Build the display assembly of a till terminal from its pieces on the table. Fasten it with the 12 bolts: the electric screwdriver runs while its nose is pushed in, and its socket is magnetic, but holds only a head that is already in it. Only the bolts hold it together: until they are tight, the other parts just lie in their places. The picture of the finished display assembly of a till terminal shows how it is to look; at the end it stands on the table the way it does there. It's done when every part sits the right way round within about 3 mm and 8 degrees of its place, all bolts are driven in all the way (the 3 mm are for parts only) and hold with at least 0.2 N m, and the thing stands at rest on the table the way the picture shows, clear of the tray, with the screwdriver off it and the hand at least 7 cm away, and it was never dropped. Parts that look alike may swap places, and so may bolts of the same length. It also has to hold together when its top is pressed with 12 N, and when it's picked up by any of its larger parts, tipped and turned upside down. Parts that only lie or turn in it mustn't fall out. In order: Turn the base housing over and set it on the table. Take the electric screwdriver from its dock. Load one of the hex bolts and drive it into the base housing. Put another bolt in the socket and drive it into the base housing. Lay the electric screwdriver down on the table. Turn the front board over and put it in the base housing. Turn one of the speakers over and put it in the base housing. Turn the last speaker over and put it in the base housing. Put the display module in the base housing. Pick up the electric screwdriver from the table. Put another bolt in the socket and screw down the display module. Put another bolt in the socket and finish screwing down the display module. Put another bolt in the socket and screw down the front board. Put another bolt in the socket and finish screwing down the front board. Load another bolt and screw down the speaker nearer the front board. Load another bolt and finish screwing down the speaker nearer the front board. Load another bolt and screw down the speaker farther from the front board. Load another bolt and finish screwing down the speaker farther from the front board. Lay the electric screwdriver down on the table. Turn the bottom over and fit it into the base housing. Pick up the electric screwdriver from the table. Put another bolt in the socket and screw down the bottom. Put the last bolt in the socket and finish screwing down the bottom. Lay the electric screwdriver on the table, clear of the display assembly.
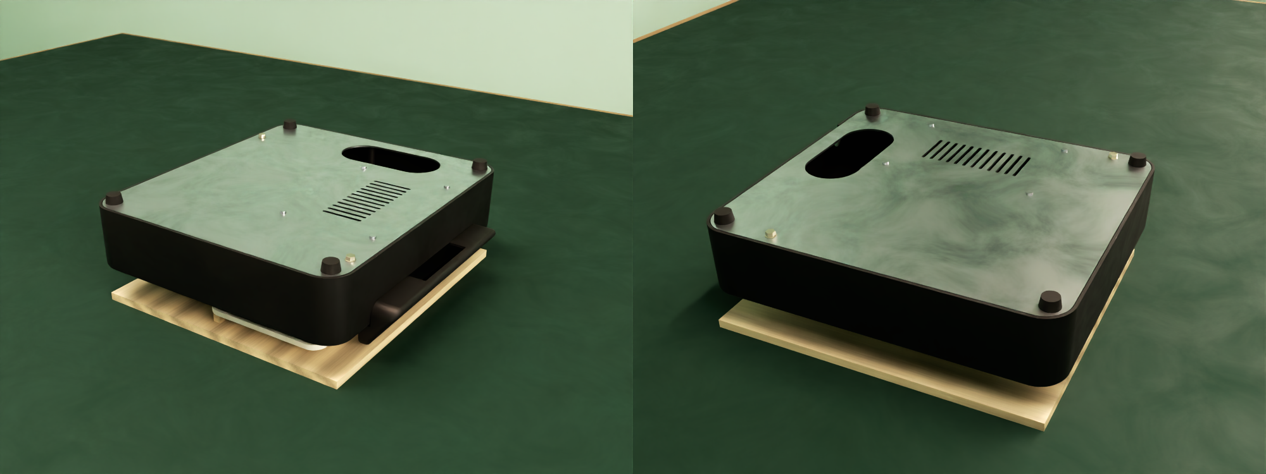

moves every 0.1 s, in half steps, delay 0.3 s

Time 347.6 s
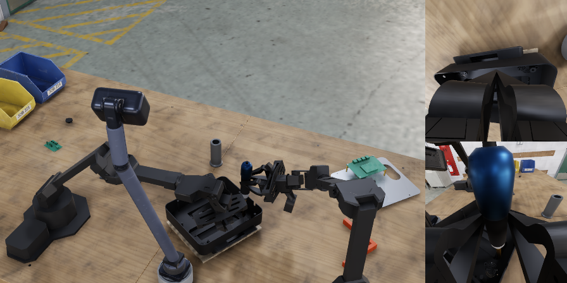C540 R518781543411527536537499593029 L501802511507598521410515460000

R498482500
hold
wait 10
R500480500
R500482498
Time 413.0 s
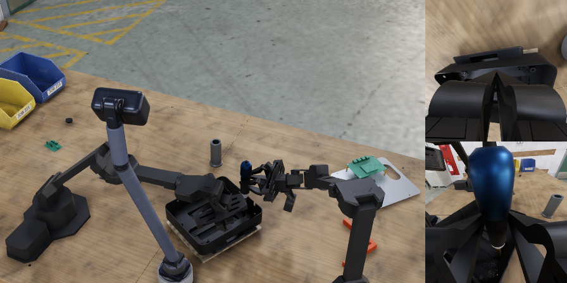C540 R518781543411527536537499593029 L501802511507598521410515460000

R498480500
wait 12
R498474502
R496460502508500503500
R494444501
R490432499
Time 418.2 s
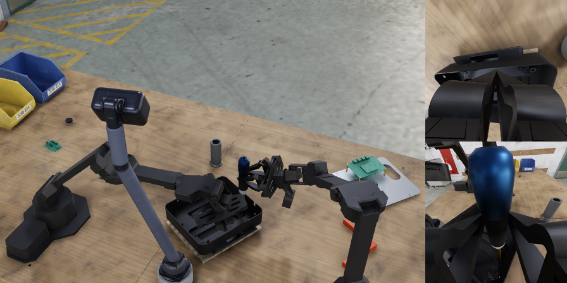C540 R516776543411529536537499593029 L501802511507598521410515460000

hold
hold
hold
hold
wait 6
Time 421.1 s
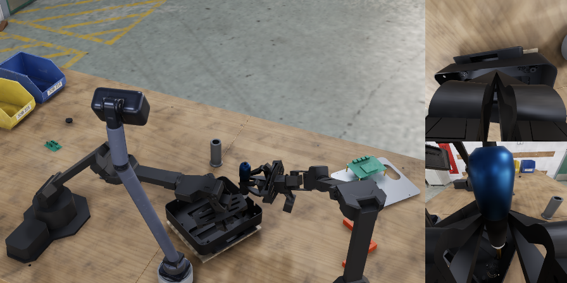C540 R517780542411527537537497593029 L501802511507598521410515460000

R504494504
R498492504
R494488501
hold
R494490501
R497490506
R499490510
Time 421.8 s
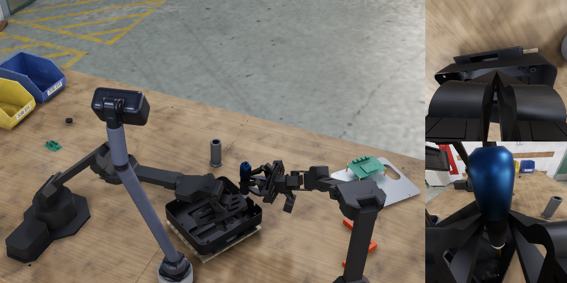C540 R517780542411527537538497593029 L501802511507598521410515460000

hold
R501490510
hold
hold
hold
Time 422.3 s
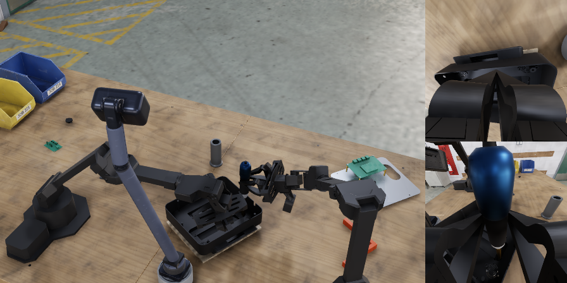C540 R517780543411527537538498593029 L501802511507598521410515460000

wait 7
R499486506
R498470504506500503500
R496450502508500503500
R492438501
R488430501508500501500
R488446503506498501500
R491470505504498500500
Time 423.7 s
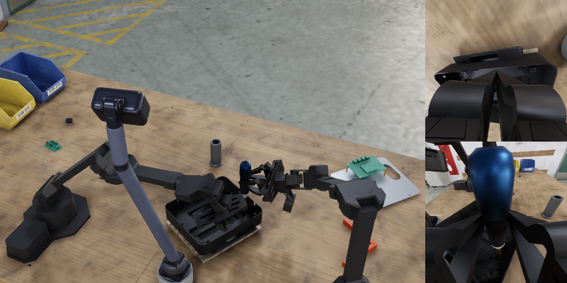C540 R517780543411528536538499593029 L501802512507598521410515460000

R497480508
hold
hold
hold
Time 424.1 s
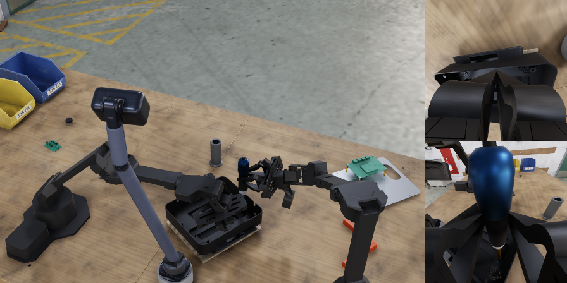C540 R516777542411529535537500593029 L501802511507598521410515460000

hold
hold
hold
hold
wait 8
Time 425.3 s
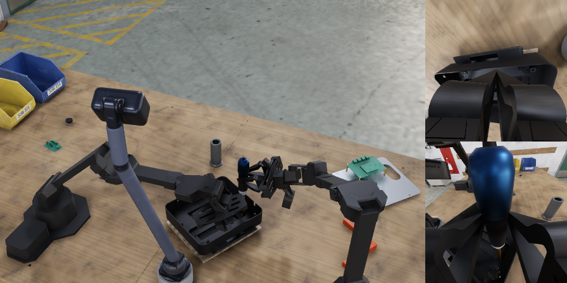C540 R516777542411529535537500593029 L501802511507598521410515460000

hold
hold
hold
hold
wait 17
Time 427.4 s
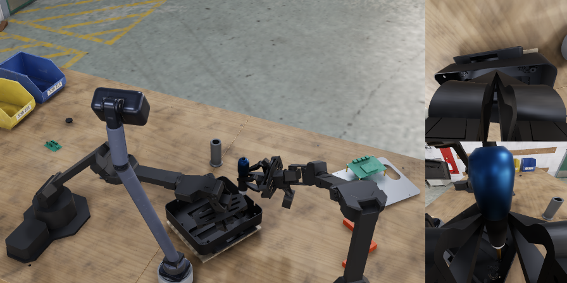C540 R516777543411529535537500593029 L501802511507598521410515460000

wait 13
R499480506
R504490504
R508498503
R508502501
R508502501
R506498503
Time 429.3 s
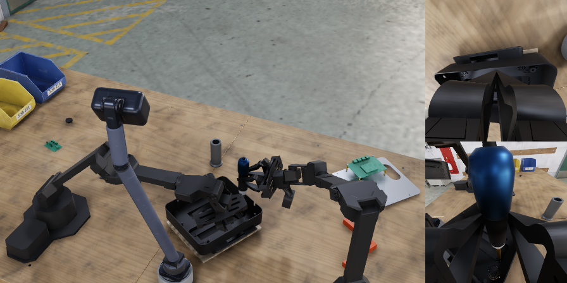C540 R516777543411529535537499593029 L501802511507598521410515460000

R504494504
R503494506
hold
R502492504
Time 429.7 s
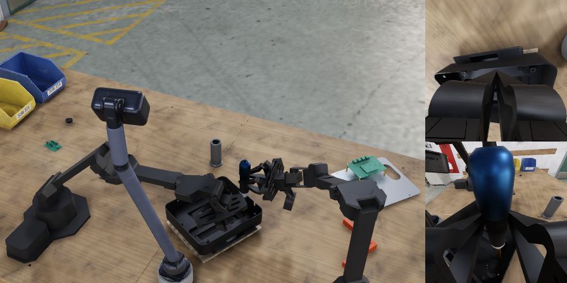C540 R517779542411529535536498593029 L501802512507598521410515460000

R504490504
R504492504
R506492505
hold
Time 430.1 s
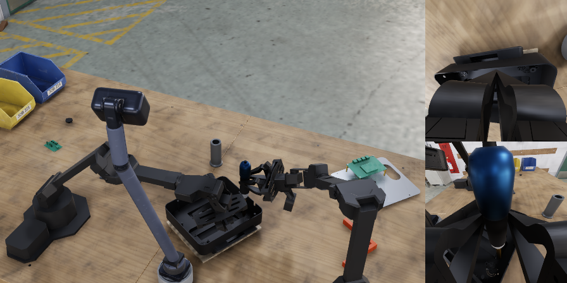C540 R517780543411529535536498593029 L501802511507598521410515460000

R502488504
R498484504
R492482501
hold
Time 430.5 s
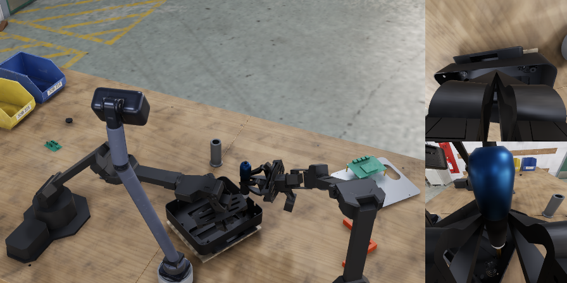C540 R518781543411529535536499593029 L501802511507598521410515460000

R492482501
R495482506
R499482512
hold
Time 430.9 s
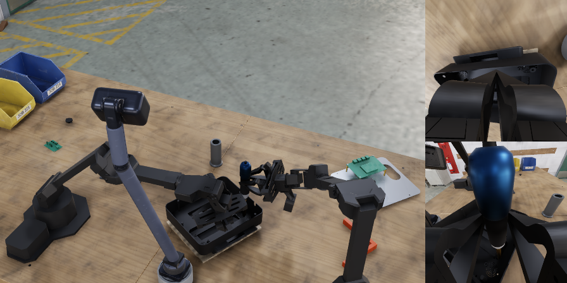C540 R517781543411529536537499593029 L501802512507598521410515460000

R501482512
hold
hold
hold
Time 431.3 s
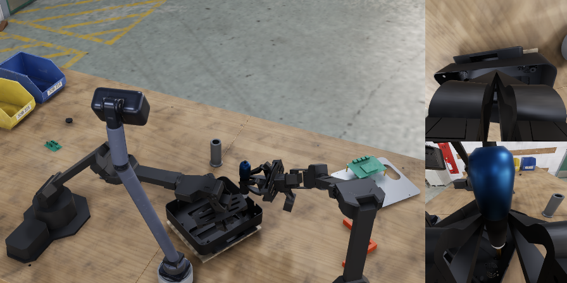C540 R517781543411529536537499593029 L501802511507598521410515460000

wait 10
R499482508
R497484508
R497484510
R497486510
hold
R499488510
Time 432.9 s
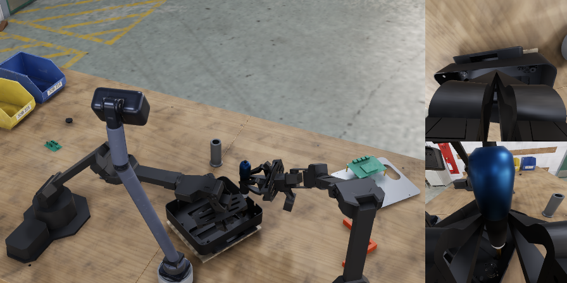C540 R517781543411529535537500593029 L501802512507598521410515460000

hold
R499488508
R497486506
R498484504
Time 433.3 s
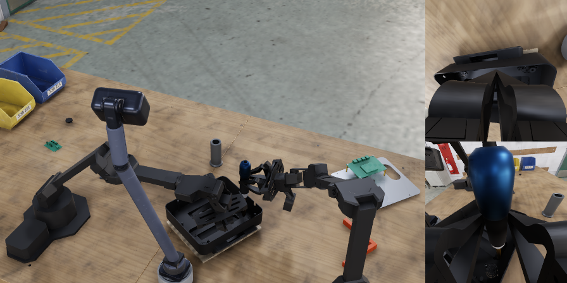C540 R517781544411529536537500593029 L501802512507598521410515460000

hold
R499484506
R501486508
R503488510
R503490510
R501488508
R498482504
R494478499
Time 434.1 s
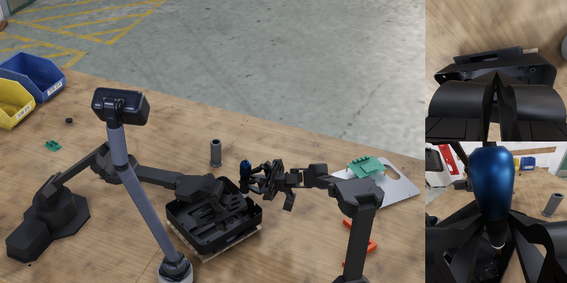C540 R518781544411528535537501593029 L501802511507598521410515460000

hold
hold
R496478500
hold
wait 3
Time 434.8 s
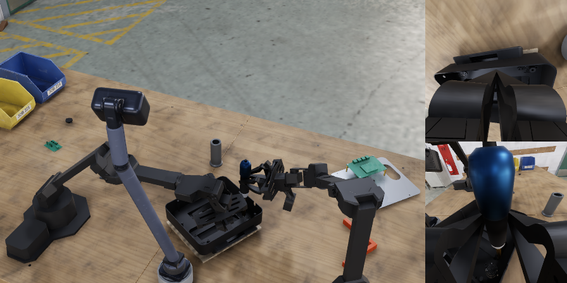C540 R518781544411528536538501593029 L501802512507598521410515460000

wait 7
R496478502
R495478506
hold
R496480502
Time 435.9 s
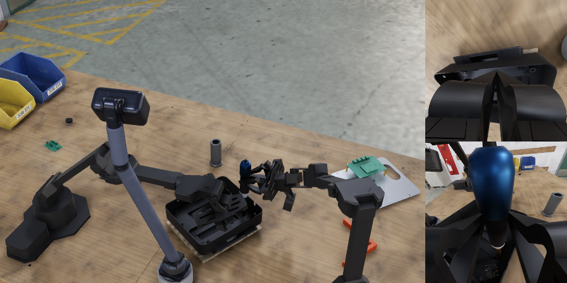C540 R517781544411529535537501593029 L501802511507598521410515460000

R498480502
R498482500
R498484502
R500486504
R499486506
R503488508
R501484506
R498480502
R496478498
R494476497
R496480500
R501484506
R503488508
hold
R501486506
R496482502
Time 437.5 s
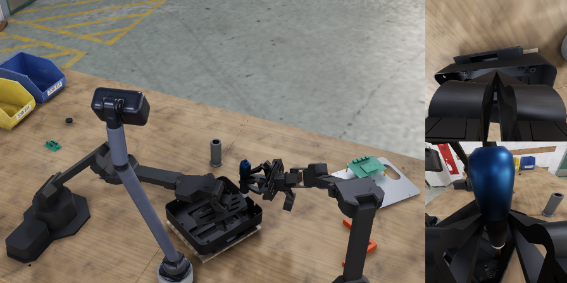C540 R517781544411529535537501593029 L501802512507598521410515460000

R494478499
hold
hold
R496480498
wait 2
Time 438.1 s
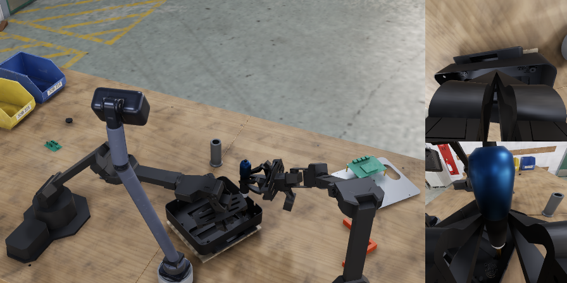C540 R518781544411529536537501593029 L501802512507598521410515460000

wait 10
R498480500
hold
R496480498
R498482498
R498484498
R498486500
R500488502
hold
hold
hold
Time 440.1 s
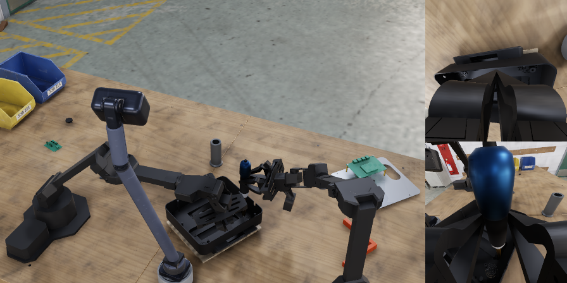C540 R517781544411529536537501593029 L501802512507598521410515460000

R500486502
R500484502
R498484504
R499484506
R503486508
R505488511
hold
R501486506
R496480502
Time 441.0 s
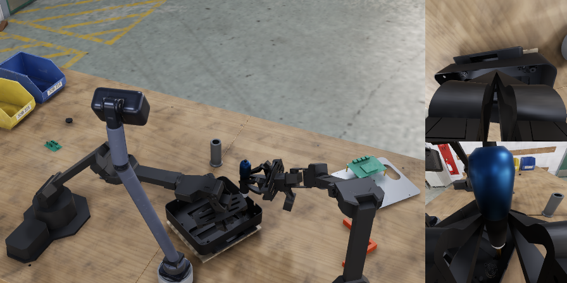C540 R517781544411528535537501593029 L501802512507598521410515460000

R494478499
hold
hold
R496478500
hold
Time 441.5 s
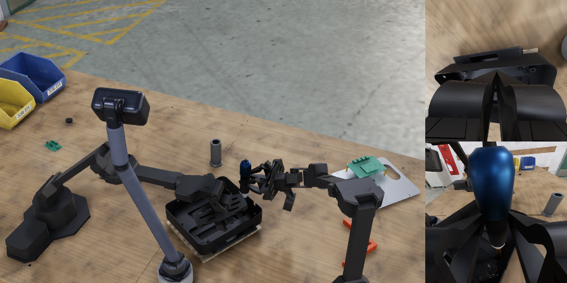C540 R518781544411528536537501593029 L501802512507598521410515460000

hold
R498480500
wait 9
R498478504
R497478506
hold
R498476504
R498478502
R498482498
hold
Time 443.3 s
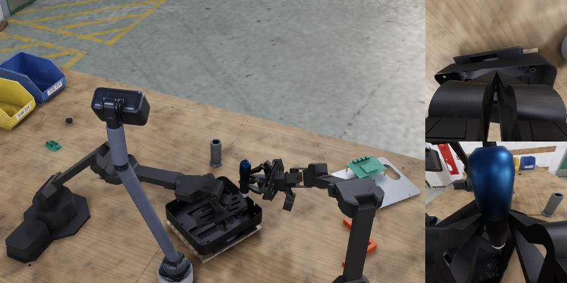C540 R517781544411529535537501593029 L501802511507598521410515460000

R500480498
hold
hold
R502484502
R503488506
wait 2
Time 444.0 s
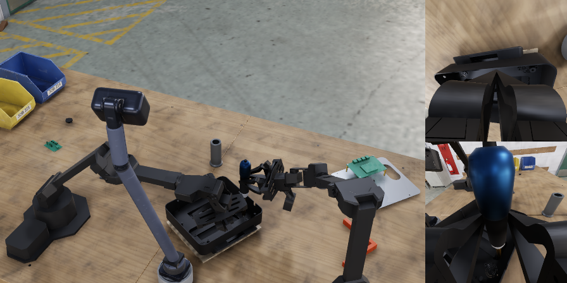C540 R517781544411528535537501593029 L501802511507598521410515460000

R500484500
R496480496
R495480493
R496480496
R502484504
R505488511
R507490513
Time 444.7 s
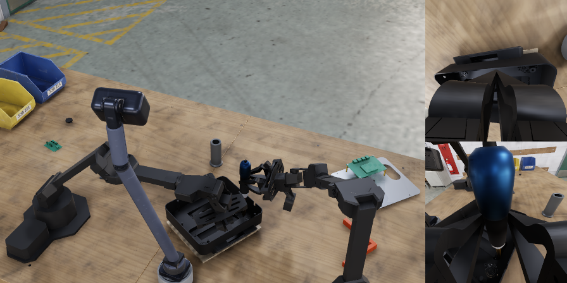C540 R517781544411528536537500593029 L501802512507598521410515460000

R505490513
R503488508
R501486506
R501484506
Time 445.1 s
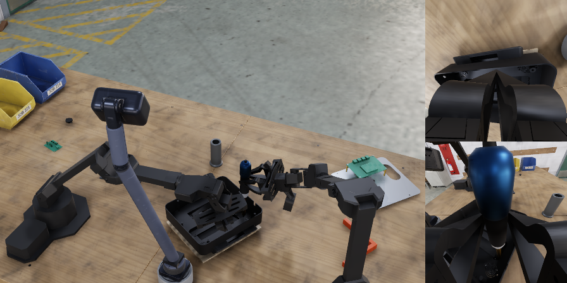C540 R518781544411528535537501593029 L501802511507598521410515460000

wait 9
R501482506
R497476506
R496472504
R496472502
R496474498
R496474496
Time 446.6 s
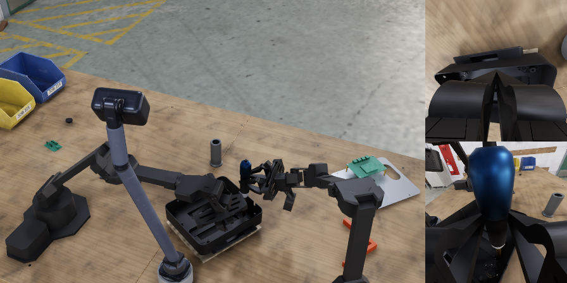C540 R518781544411528535537501593029 L501802512507598521410515460000

R497476494
R496476496
R498478500
R501482506
R505486511
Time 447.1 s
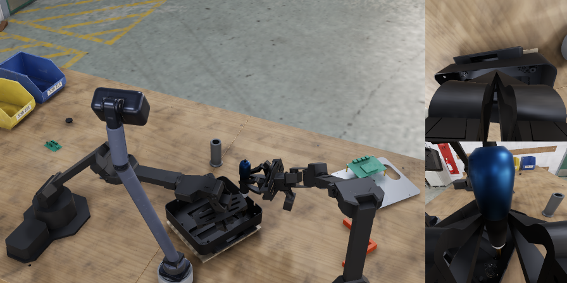C540 R517781544411529535537500593029 L501802512507598521410515460000

hold
R503486508
R498482502
R494478495
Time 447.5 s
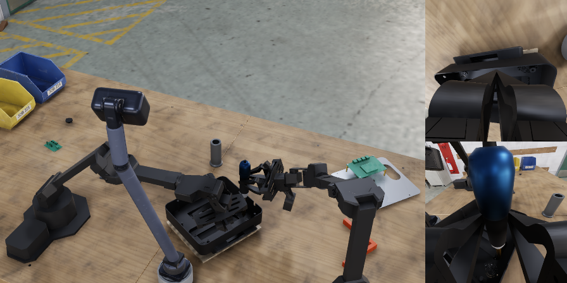C540 R517781544411529535537500593029 L501802512507598521410515460000

hold
R496480498
R502484504
R505488509
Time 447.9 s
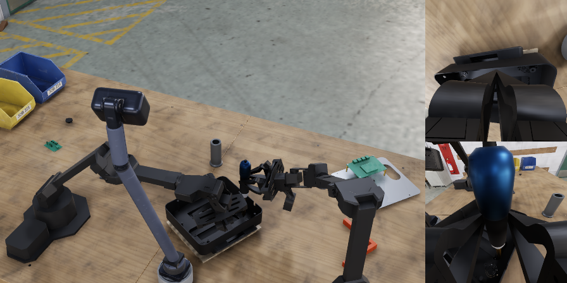C540 R517781544411528535537500593029 L501802512507598521410515460000

R505488511
hold
R503486508
R501484508
